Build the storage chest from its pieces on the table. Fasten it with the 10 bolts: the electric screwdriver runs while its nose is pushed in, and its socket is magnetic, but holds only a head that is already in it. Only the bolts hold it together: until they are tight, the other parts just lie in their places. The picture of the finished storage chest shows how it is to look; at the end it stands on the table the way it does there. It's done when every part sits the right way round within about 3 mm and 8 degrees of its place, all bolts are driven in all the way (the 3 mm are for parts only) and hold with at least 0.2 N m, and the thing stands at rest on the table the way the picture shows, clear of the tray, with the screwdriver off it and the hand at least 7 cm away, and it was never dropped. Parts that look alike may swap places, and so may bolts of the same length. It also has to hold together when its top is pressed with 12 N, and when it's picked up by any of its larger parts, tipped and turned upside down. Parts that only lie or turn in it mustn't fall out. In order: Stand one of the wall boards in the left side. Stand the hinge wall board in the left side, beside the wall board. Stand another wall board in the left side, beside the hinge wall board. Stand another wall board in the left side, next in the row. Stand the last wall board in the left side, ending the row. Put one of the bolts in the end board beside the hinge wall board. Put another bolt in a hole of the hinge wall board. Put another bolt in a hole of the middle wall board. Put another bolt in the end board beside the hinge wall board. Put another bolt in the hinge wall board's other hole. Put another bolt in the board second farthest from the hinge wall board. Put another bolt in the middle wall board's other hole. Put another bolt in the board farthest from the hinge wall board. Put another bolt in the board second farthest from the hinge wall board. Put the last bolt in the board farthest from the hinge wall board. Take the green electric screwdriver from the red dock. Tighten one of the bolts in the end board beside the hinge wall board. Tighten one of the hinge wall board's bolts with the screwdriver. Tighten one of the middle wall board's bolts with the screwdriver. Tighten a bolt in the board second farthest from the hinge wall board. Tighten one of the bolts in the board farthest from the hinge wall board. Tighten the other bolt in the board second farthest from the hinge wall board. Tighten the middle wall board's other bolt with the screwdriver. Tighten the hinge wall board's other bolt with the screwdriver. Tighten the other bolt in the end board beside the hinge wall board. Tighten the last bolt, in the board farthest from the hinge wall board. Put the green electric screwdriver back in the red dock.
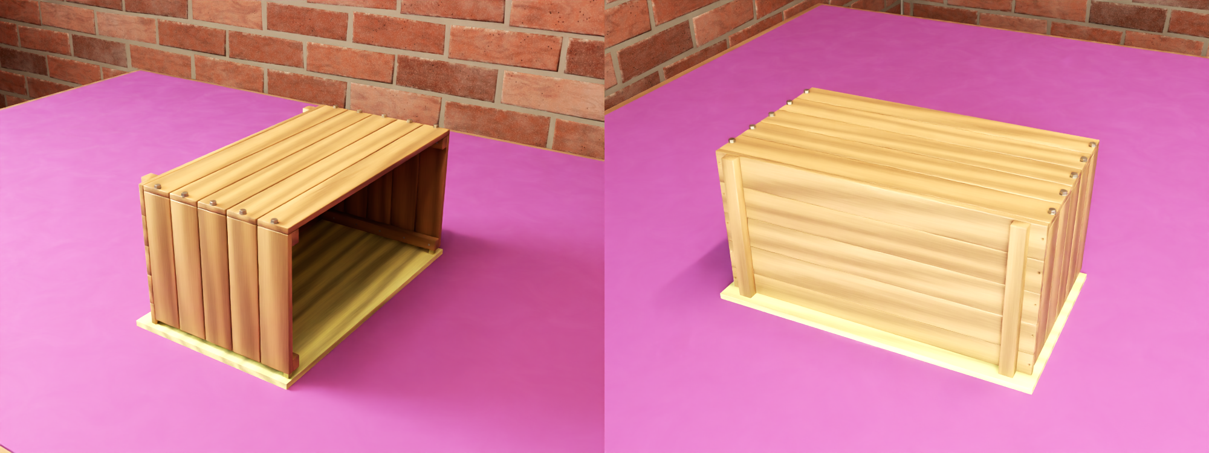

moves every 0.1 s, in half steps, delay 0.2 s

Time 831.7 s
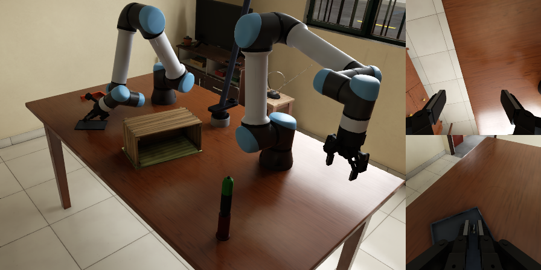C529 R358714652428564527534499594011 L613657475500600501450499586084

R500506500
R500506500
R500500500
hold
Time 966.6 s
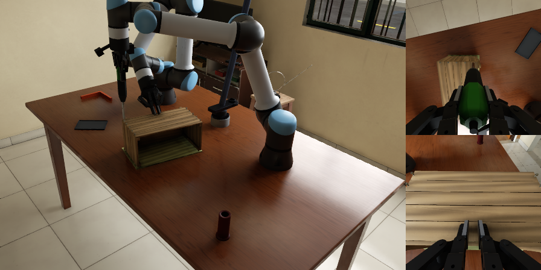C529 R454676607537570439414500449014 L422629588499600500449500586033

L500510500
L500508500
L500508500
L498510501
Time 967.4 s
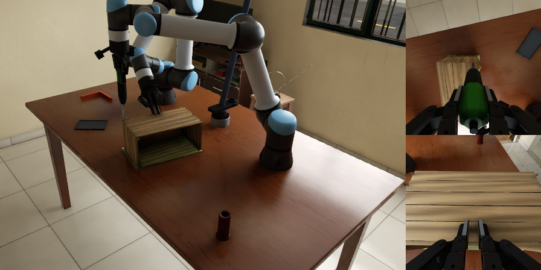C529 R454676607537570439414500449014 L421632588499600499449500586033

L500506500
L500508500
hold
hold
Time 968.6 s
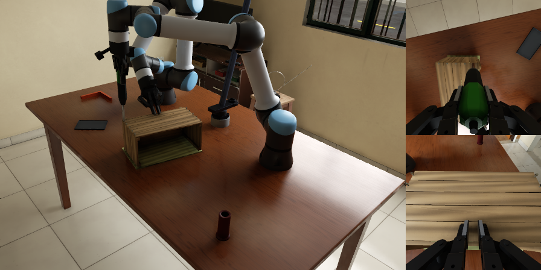C529 R454676607537570439414500449014 L421633588499600499449500586033

R500504500
L500508500
L500510500
hold
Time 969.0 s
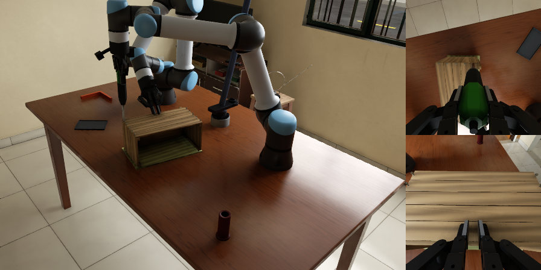C529 R454676607536570439414500449014 L421633588499600499449500586033

hold
L500506500
L500508500
hold
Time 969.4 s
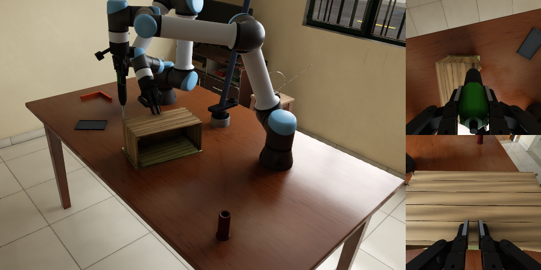C529 R454676607536570439414500449014 L421633588499600499449500586033

hold
hold
L500508500
hold
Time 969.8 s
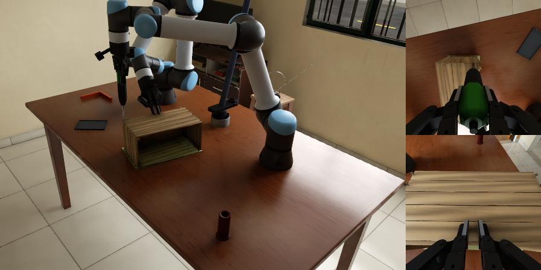C529 R454676607536570439414500449014 L421633588499600499449500586033

L500508500
hold
L500508500
hold
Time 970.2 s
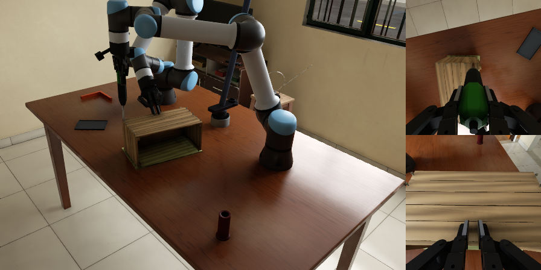C529 R454676607536570439414500449014 L421633588499600499449500586033

L500510500
hold
hold
hold
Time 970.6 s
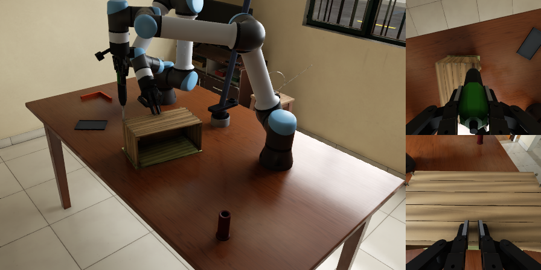C529 R454676607536570439414500449014 L421634588499600499449500586033

hold
hold
hold
hold
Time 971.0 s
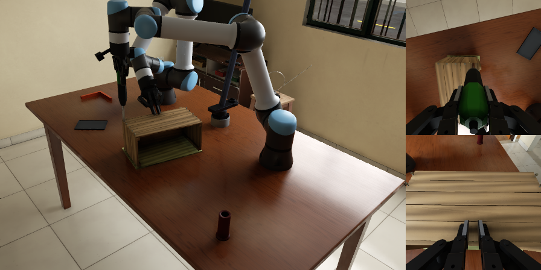C529 R454676607536570439414500449014 L421634588499600499449500586033

hold
hold
hold
hold
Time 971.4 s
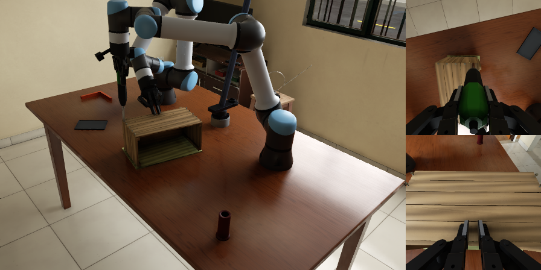C529 R454676607536570439414500449014 L421634588499600499449500586033

L500508500
hold
hold
hold
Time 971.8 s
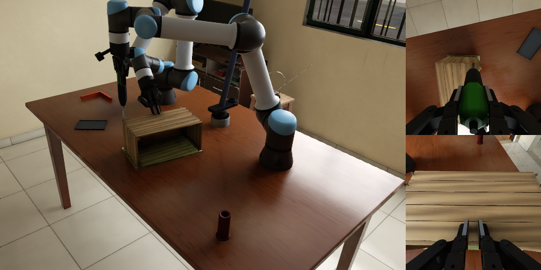C529 R454676607536570439414500449014 L422634588499600499448500586033

hold
hold
hold
hold
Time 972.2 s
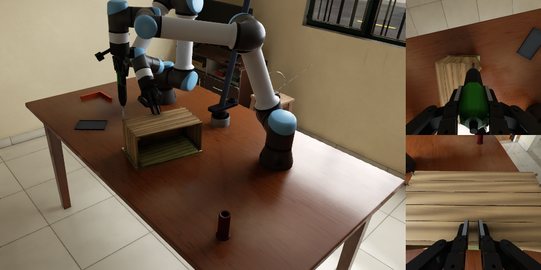C529 R454676607536570439414500449014 L422634588499600499449500586033

hold
L498504501
L498496501
L500488500
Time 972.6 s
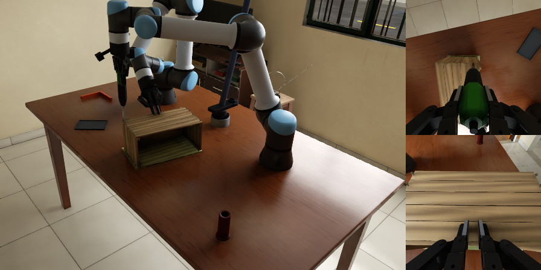C529 R454676607536570439414500449014 L421634588499600499449500586033

L500480500
L503470496
L505468493
L511480478
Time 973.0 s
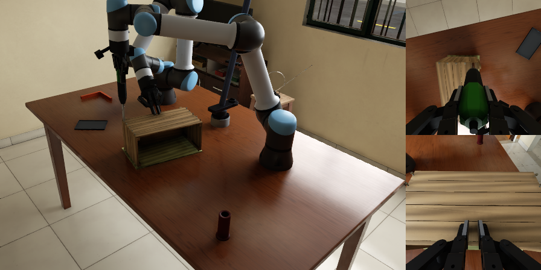C529 R454676607537570439414500449014 L422630588499600500449500586033

L518492463
L517504464
L510512481
L504510495
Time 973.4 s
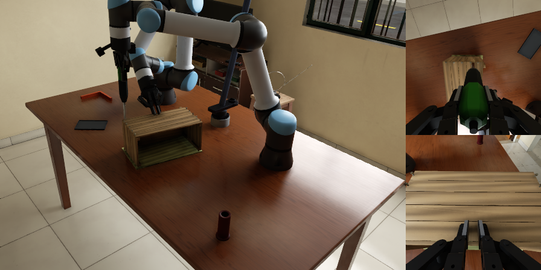C529 R454676607537570439414500449014 L425628582499600500449499586033

hold
hold
hold
hold
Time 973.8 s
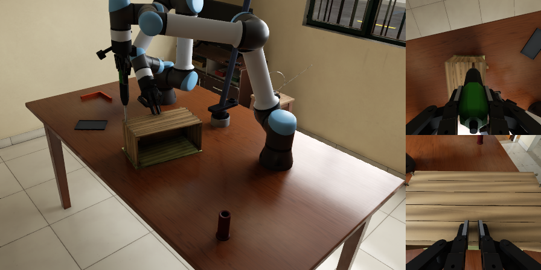C529 R454676607536570439414500449014 L425630581499600500449500586033

hold
hold
hold
hold
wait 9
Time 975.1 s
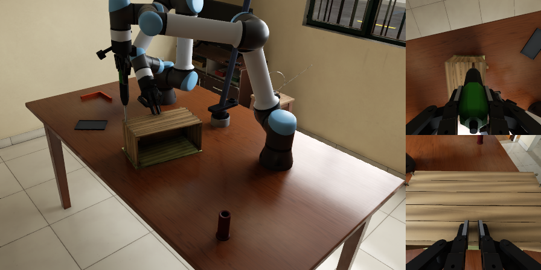C529 R454676607536570439414500449014 L425630581499600500449500586033

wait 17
L500498500
L500504500
L500508500
L500510500
L500508500
L500508500
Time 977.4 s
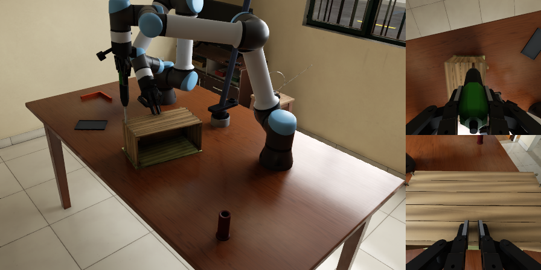C529 R454676607536570439414500449014 L425631581499600500449500586033

L500510500
hold
hold
hold
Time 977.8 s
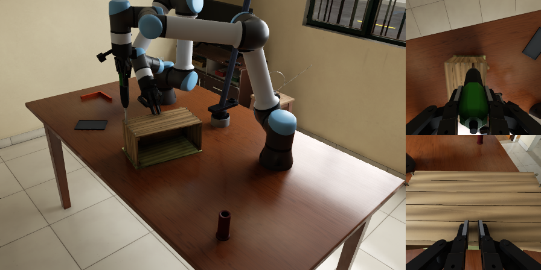C529 R454676607536570439414500449014 L425632581500600499449500586033

L498508501
hold
L500508500
hold
